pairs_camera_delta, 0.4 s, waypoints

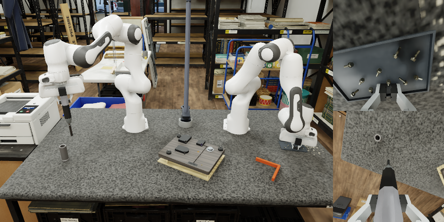R -495 -49 1198, 1 90 44, 92 -18 35, 32. L 796 223 1518, 0 90 43, 92 17 -36, 7. Camera 879, 0 -90 -44

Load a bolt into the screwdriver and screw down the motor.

R: position x=+0 y=-2 z=-1 rotation rx=+0.0 ry=+0.3 rz=+0.4 grip=-10 | L: position x=+0 y=+1 z=+0 rotation rx=-0.1 ry=-0.5 rz=-0.3 grip=-3
